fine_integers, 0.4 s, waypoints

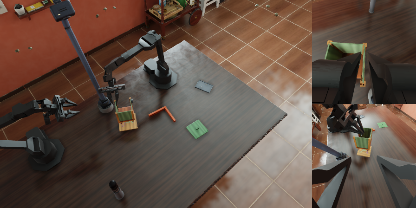R 136 -195 323, 20 75 -63, 97 -25 1, 50. L 179 3 234, 55 -31 -78, -48 -88 0, 11. Camera 941 -272 1317, -46 34 -82, 63 77 -3
13574,-19499,32322,-19253,-14990,-9276,4991,17863,330,23399,27230,-6952,9637,1106

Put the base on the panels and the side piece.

13565,-19481,32298,-19256,-15000,-9258,5051,17815,293,23625,27180,-6933,9638,1137
